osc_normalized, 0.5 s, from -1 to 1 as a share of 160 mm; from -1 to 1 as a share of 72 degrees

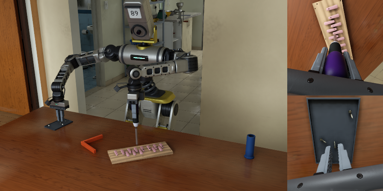R 367 -425 30, 0 0 -100, 9 -100 0, 14. L 518 184 221, -1 0 -100, -97 -26 0, 34. Base. Camera 1817 891 829, -84 -43 -33, -45 89 -2

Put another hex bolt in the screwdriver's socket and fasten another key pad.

[0.010, 0.000, 0.016, 0.006, 0.000, 0.409, 0.79, 0.000, 0.000, 0.000, 0.000, 0.000, 0.000, 0.56, 0.000, 0.000, 0.000]
